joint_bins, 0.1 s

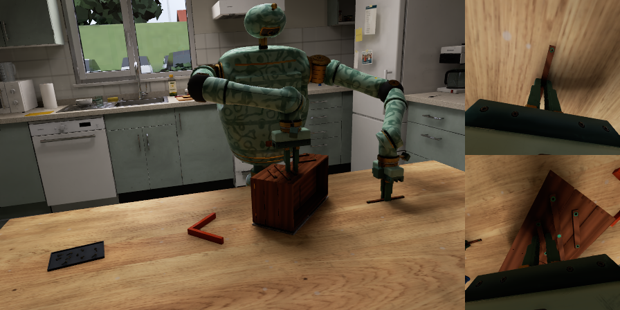R joints 97 16 -100 81 -117 95 38, 521 -55 177, 0 0 -100, -3 -100 0, 14. L joints 74 47 -96 83 -126 78 -71, 496 302 14, 0 0 -100, 100 1 0, 9. Torso joints 325. Base. Camera 1523 -427 538, -94 17 -28, 20 98 -7

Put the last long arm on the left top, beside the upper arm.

128 128 128 128 128 128 128 55 134 131 128 136 127 135 129 0 128 128 128 128
